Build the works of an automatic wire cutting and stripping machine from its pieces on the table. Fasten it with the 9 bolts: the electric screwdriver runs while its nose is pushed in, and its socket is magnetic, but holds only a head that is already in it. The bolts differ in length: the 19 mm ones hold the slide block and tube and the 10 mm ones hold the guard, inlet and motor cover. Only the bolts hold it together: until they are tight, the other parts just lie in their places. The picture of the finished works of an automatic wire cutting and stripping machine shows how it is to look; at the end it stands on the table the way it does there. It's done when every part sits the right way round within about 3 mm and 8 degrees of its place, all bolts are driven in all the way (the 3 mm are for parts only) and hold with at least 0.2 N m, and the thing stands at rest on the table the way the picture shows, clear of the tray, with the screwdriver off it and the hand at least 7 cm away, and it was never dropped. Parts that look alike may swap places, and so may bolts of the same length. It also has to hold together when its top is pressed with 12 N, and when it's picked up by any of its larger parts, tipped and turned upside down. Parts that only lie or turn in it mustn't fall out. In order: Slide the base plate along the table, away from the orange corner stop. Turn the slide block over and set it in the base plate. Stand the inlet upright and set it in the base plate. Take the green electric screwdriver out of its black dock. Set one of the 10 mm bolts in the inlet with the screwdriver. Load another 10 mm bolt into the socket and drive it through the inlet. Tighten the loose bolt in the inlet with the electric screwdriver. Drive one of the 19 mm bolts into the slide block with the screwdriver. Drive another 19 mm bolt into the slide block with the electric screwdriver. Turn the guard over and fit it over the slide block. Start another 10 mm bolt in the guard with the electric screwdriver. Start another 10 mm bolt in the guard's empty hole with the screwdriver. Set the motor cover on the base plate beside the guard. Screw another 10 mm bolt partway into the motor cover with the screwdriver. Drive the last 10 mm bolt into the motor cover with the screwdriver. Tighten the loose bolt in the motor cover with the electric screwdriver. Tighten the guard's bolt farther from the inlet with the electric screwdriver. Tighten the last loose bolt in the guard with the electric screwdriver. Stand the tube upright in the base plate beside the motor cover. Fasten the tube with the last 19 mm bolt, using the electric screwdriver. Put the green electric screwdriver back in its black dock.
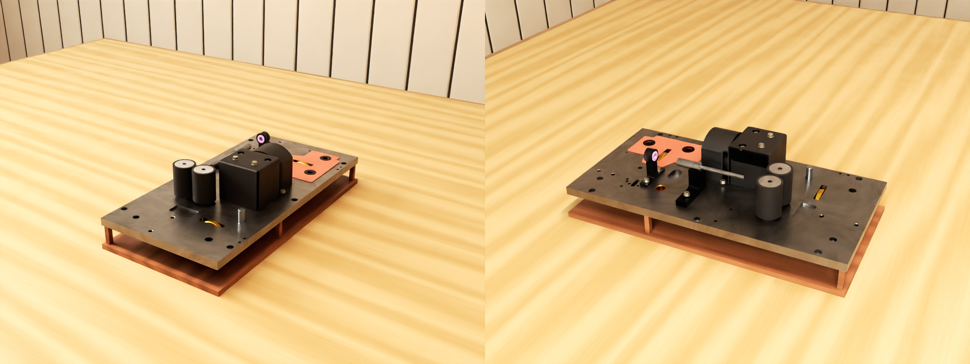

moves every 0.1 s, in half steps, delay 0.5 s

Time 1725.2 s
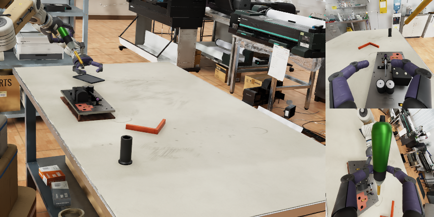C519 R406598737538551577579439502027t500478645i500522646e371579632 L432637748552521417415503448047t500532630i500469631e353603841

R550532498533540515500
R548536502535540514500
R541538505537538513500
R535542507535536511500
R528540507530532508500i500460479
